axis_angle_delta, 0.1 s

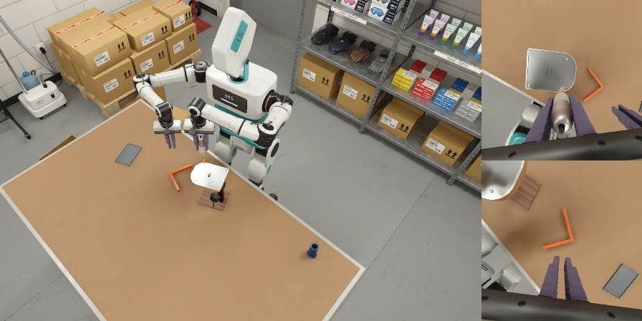R 410 -183 225, 0 -1 -100, 60 -80 0, 12. L 409 23 347, 0 0 -100, 49 -87 0, 33. Base. Camera 1201 757 1615, -51 -34 -79, -55 84 0

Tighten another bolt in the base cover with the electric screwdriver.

right position: 0.0 0.1 0.0; gripper: 1.1
left position: -0.5 2.5 1.2; gripper: 2.3
